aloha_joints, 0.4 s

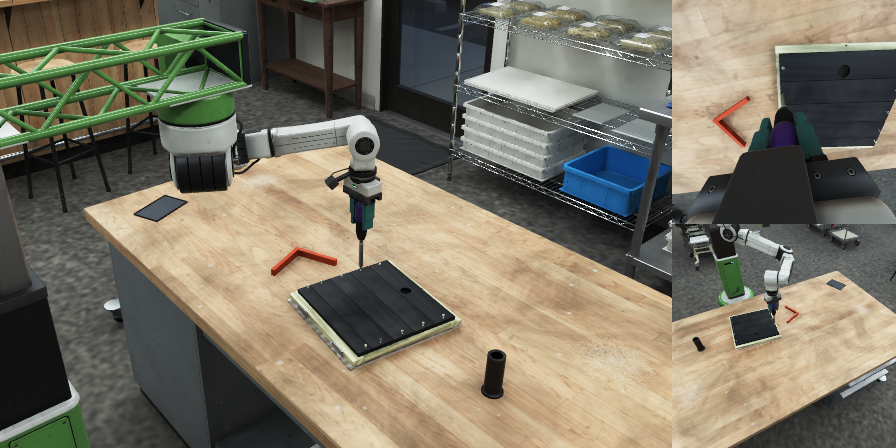R joints -58 69 85 95 -70 -97 -35, 797 65 184, 0 0 -100, 0 -100 0, 35. Torso joints 469. Base. Camera -260 -1133 1077, 55 68 -49, 77 -63 -1
[-1.018, 1.208, 1.480, 1.666, -1.214, -1.691, -0.605, 0.37, 0.469, 0.000, 0.000, 0.000]

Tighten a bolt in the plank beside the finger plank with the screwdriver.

[-1.017, 1.200, 1.486, 1.661, -1.204, -1.684, -0.602, 0.00, 0.469, 0.000, 0.000, 0.000]
